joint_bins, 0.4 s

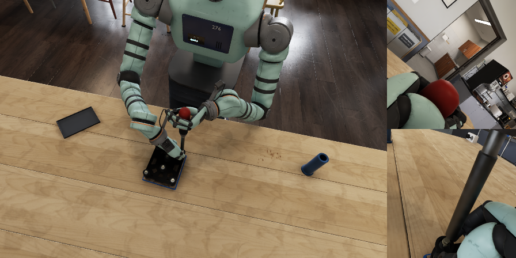R joints 48 14 -28 88 85 -91 28, 487 47 804, -35 26 -90, 61 79 0, 5, tips 13 27 104, 14 50 106, 6 38 53. L joints 26 13 -18 128 37 -47 108, 490 3 1032, 20 -97 14, -98 -20 6, 0, tips 12 -38 101, 18 -38 103, 4 -37 101. Torso joints 191. Base. Camera 846 158 1554, -53 -12 -84, -32 94 7

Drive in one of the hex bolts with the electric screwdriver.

128 128 128 128 128 128 128 0 128 128 128 128 128 128 128 128 128 125 129 126 126 127 135 124 0 128 128 128 128 128 128 128 128 128 128 128 128 128
